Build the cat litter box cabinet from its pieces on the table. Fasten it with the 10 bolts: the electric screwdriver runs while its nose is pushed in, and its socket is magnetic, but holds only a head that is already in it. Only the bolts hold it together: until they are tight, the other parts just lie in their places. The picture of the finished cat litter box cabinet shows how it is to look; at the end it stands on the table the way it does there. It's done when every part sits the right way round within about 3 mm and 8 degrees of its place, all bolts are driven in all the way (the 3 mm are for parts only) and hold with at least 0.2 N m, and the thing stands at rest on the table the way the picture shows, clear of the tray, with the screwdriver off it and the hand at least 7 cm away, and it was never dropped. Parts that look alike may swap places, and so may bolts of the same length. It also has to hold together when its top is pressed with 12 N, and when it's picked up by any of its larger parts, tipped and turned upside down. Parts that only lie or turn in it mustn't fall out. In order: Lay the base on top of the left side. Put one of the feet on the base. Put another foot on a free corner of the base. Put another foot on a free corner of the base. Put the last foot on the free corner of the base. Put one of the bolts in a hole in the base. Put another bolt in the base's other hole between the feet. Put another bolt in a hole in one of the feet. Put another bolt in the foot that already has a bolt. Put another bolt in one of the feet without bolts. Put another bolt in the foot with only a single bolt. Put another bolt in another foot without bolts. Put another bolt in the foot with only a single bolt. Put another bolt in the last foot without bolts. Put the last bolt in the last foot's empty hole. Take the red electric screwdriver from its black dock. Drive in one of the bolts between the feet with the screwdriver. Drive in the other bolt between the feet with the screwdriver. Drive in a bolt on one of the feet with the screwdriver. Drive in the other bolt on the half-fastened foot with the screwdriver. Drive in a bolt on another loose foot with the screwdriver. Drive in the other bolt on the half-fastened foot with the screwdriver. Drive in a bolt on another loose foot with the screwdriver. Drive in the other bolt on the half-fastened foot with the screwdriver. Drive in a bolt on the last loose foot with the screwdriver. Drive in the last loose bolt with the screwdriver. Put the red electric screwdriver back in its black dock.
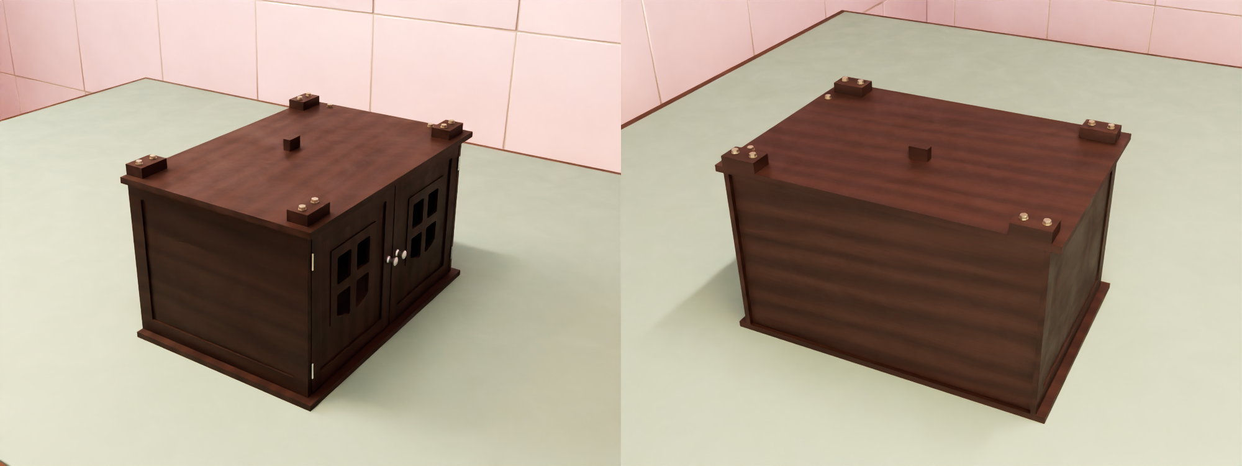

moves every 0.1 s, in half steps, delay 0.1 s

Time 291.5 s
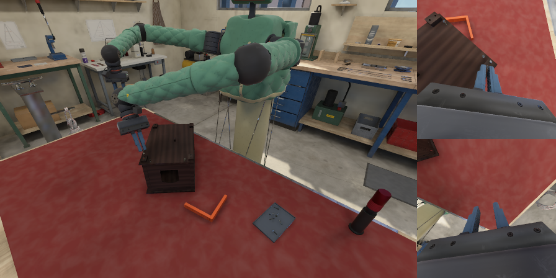C534 R377599508501600500400501492030e384529633 L436615399535579449417501444006e534530397

L504506501
L504504501
L504504501
hold
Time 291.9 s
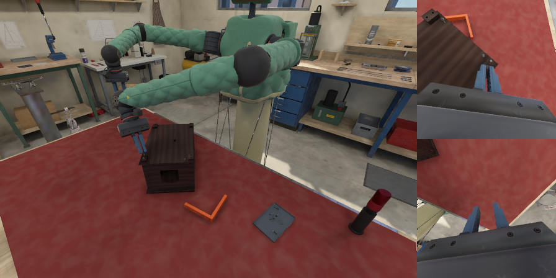C534 R377599508501600500400501492030e384529633 L436617398535579449417501444006e534531397

L504500501
hold
L504500501
hold
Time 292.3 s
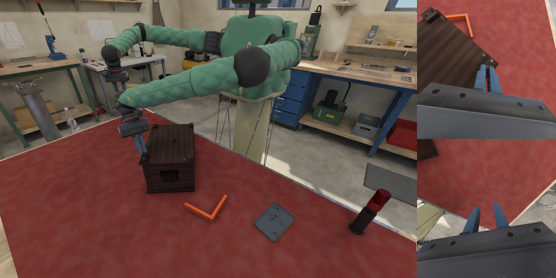C534 R377599508501600500400501492030e384529633 L436618398535579449417501444006e534532397

L502498500
hold
L502498500
L502500500
L504500501
